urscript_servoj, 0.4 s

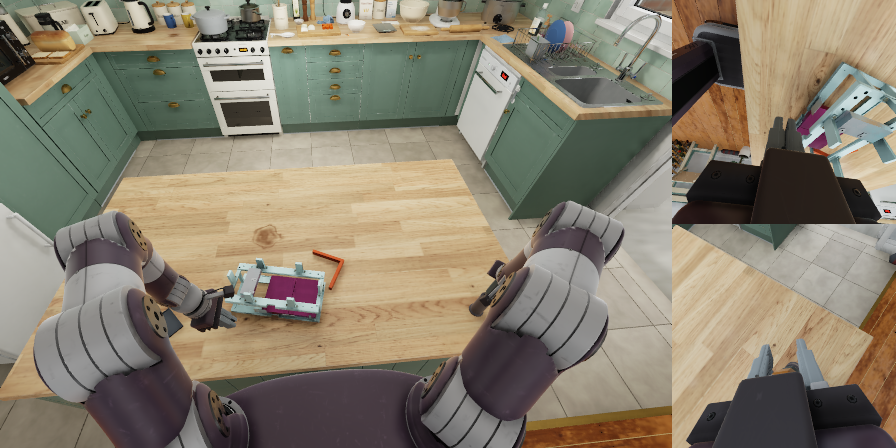R joints 46 43 38 85 -2 -26 1, 419 -556 199, 45 -45 -77, -71 -71 0, 35. L joints 27 37 47 86 -135 -26 -160, 363 268 154, 0 -33 -94, 100 0 0, 6. Torso joints 855. Base. Camera 20 -8 967, 64 -6 -76, -9 -100 0
servoj([0.8064, 0.7438, 0.6656, 1.4838, -0.0395, -0.4457, 0.0215]) # right
rq_move(159) # right
servoj([0.4742, 0.6477, 0.8239, 1.5014, -2.3626, -0.4470, -2.7985]) # left
rq_move(240) # left
set_torso([0.855])
set_base([0.000, 0.000, 0.0000])

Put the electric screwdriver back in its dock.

servoj([0.8058, 0.7536, 0.6650, 1.4764, -0.0391, -0.4453, 0.0217]) # right
rq_move(186) # right
servoj([0.4749, 0.6482, 0.8242, 1.5008, -2.3623, -0.4471, -2.7994]) # left
rq_move(234) # left
